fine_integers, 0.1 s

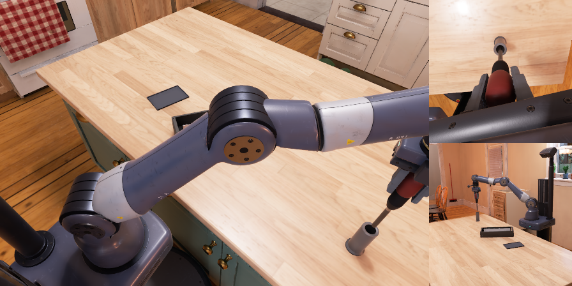R 390 -525 271, -1 0 -100, 0 -100 0, 34. Base. Camera -71 -369 748, 58 35 -74, 53 -85 0
39031,-52473,27084,31396,-71,-85,3425,0,0,0

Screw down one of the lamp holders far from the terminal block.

39106,-52215,27240,31395,-34,-86,0,0,-8,0
